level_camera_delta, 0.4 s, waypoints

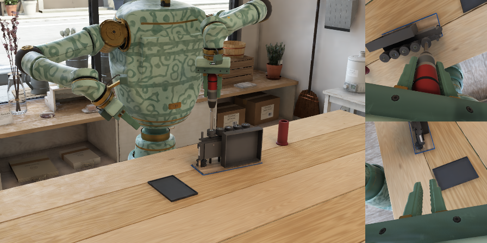R -143 484 1378, 64 71 28, 40 0 -92, 14. L 104 419 1511, 1 100 1, -99 1 11, 31. Base. Camera 680, 0 32 95, 100 -1 0

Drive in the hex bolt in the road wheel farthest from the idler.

R501500500499500499500 L500504501500500500469 B500500500
